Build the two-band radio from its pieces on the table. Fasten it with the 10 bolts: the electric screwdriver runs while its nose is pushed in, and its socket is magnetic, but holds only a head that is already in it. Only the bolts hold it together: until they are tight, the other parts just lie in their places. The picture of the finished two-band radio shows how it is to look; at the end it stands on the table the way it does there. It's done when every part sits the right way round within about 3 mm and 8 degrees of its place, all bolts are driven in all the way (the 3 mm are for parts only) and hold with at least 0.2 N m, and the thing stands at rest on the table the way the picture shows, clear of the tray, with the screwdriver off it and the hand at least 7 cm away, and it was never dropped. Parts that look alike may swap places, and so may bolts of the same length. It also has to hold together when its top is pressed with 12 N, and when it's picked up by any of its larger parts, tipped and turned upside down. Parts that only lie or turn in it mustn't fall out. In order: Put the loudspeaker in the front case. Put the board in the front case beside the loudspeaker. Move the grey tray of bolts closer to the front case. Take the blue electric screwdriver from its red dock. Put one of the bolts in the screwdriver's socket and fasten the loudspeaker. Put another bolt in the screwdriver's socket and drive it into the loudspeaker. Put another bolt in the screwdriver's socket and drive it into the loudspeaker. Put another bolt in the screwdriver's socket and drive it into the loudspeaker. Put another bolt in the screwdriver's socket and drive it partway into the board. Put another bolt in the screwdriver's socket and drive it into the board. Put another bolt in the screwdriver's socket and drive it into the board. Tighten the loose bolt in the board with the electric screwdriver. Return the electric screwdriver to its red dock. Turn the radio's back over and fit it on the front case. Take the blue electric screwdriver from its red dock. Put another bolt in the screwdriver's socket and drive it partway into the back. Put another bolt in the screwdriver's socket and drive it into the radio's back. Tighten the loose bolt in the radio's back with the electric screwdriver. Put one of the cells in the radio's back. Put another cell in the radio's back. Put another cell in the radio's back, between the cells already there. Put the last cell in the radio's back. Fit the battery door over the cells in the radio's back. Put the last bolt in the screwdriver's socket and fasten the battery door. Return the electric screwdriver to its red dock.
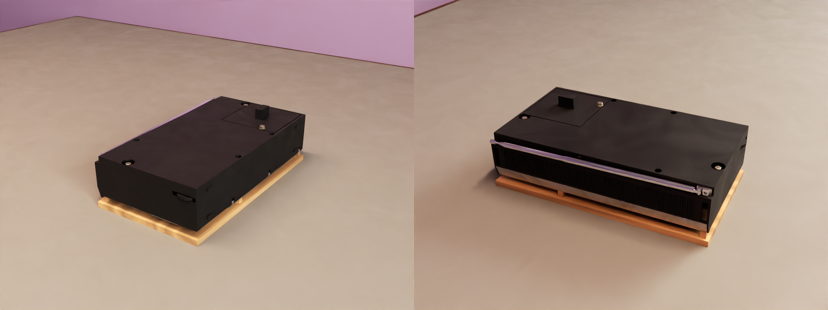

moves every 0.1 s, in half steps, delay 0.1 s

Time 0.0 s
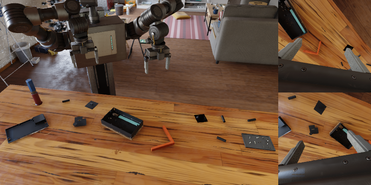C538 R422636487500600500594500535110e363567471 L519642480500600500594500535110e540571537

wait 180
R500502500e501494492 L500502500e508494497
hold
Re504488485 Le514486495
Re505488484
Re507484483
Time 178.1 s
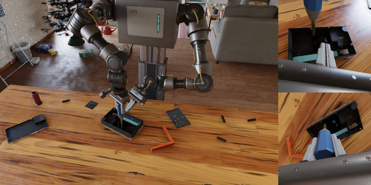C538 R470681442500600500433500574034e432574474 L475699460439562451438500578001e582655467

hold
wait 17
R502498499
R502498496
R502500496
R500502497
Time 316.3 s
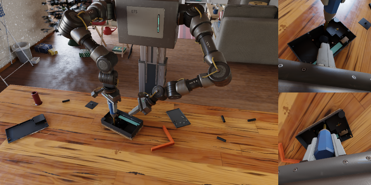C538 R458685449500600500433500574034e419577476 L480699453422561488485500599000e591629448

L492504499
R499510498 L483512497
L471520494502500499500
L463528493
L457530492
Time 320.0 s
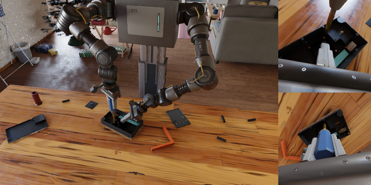C538 R458678449500600500433500575034e418571477 L468711451422561488485500599000e577636451

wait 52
R500492500 L504504502
R500480500 L508494501
R505460506 L517476503
R514436519500504500500 L528446504
R525428531500516500500 L547434508500498497500
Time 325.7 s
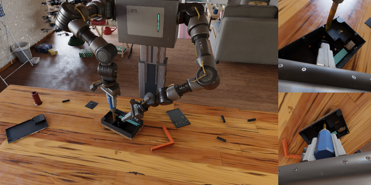C538 R459674450500600500434500575034e418569477 L470708452422562488485499599000e579635451

R535442541500540500500 L575442512504496495500e570450481
R539462546502560499500e510482503 L595464512511492487500
R540474545502568499500 L609488510521486478500
R542478544502568499500 L611504510528478467500
R541484547500570500500 L618514513533472461500
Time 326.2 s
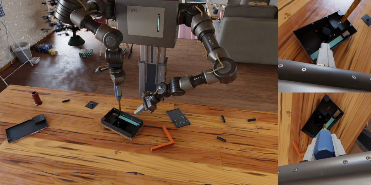C538 R468662461500600500475500597034e419561479 L494698454433573489474491596000e597620447

R541482547500570500500e524496495 L623514512533468456510
R540480548502570499500 L624514511530466456500
R537480545502568499500 L624512511526464454500e499442481
R535482544500564500500 L626510510525462452500
R530486538501556502500 L625508508520460453500
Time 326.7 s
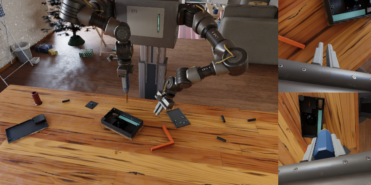C538 R477658471500600500528500596034e423561478 L521701457462592494446483583010e602609444

R522490526501540502500 L625508508518460453500
R516494515502524499500 L624510511514464455500e490470490
R509496509 L614518511510470463500
R502498503500504500500 L594530511504480475500
L567544508502490486500
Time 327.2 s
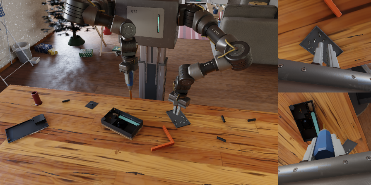C538 R482656476500600500551500586034e427561477 L551704459496600500421497561010e602601442

R500498500 L541550505
L520546500
L506532498
L499516498
hold
